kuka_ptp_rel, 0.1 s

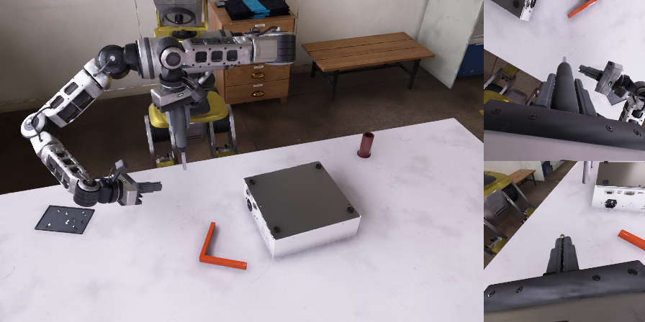R joints 38 57 -53 94 -50 79 -102, 355 -160 858, -33 85 -41, 90 42 15, 2. L joints 113 2 -86 85 -67 96 108, 362 -72 1069, 0 0 -100, 38 -93 0, 30. Torso joints 366. Base. Camera 1271 -139 1710, -74 19 -65, 25 97 0

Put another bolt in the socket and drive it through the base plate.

R: PTP_REL {A1 -0.67, A2 -2.67, A3 -0.09, A4 -1.58, A5 1.91, A6 -0.69, A7 1.41}
R: GRIP(0.1)
L: PTP_REL {A1 0.20, A2 -0.58, A3 -0.07, A4 -0.56, A5 0.17, A6 0.14, A7 0.71}
L: GRIP(0.0)
